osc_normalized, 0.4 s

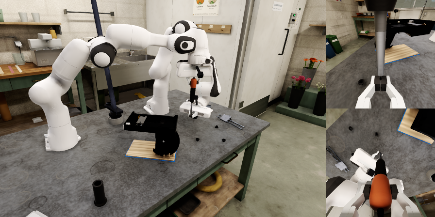R 441 283 342, 0 0 -100, -51 -86 0, 34. L 437 293 126, 34 -93 -15, -94 -34 0, 1. Camera 1133 -550 649, -69 60 -41, 65 76 2

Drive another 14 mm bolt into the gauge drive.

[-0.001, 0.001, -0.003, 0.003, -0.002, -0.331, 1.00, 0.000, 0.000, 0.000, 0.000, 0.000, 0.000, 1.00]
